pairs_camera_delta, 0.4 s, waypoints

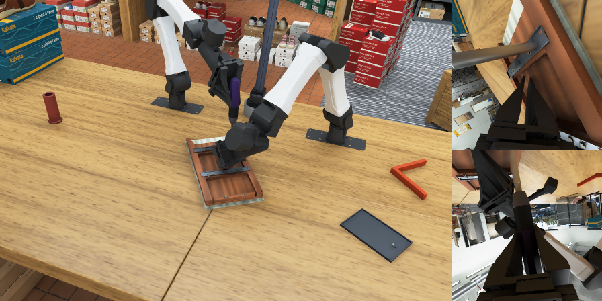R 23 -140 1116, 49 80 -35, 83 -30 48, 27. L -18 10 1162, -73 26 63, 39 92 7, 9. Camera 725, 3 -81 -59

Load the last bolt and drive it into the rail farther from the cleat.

R: position x=+1 y=+2 z=+2 rotation rx=+0.1 ry=-1.0 rz=-0.2 grip=-10 | L: rotation rx=+0.0 ry=-0.1 rz=+0.0 grip=+1
